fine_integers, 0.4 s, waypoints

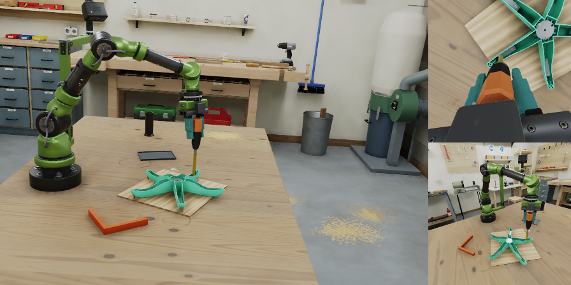R 467 85 181, 12 -13 -98, -74 -67 0, 36. Camera 527 -1404 626, 1 95 -30, 100 2 7
46701,8492,18129,27987,-12356,2506,3581

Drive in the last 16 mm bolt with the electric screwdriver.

46516,8477,17398,27991,-12353,2503,2581
